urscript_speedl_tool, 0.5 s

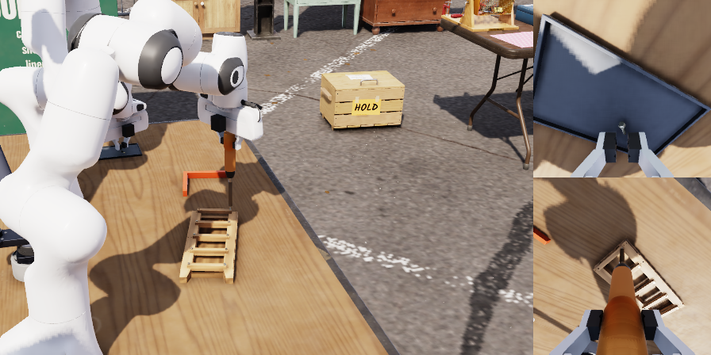R -78 706 1682, 1 100 2, 74 1 -67, 34. L -451 910 2121, 0 100 0, 68 0 73, 10. Camera 940, 1 43 90, 100 -2 0

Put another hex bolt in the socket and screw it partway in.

speedl(in_tool([0.000, 0.000, 0.000, 0.00, 0.00, 0.00]), a=5) # right
rq_move(255) # right
speedl(in_tool([-0.019, -0.001, 0.000, 0.00, 0.00, 0.00]), a=5) # left
rq_move(193) # left
